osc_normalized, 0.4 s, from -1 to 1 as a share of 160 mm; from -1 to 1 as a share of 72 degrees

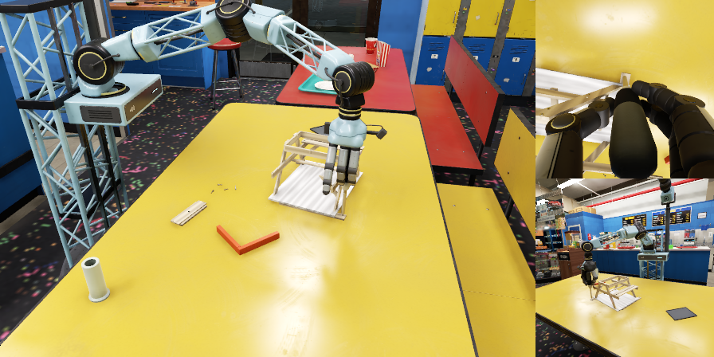R 893 -261 149, -1 -2 -100, -19 -98 2, 24, tips 0 -22 175, 30 18 177, 0 26 178, -30 95 176. Base. Camera 826 -1326 729, -12 86 -49, 99 14 -1

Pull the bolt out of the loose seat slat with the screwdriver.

[-0.007, -0.023, 0.003, 0.001, 0.000, 0.328, 0.87, 0.000, 0.000, 0.000, 0.000, 0.000, 0.000, 0.000, 0.000, 0.000, 0.000, 0.000, 0.000, 0.000, 0.000, 0.000]
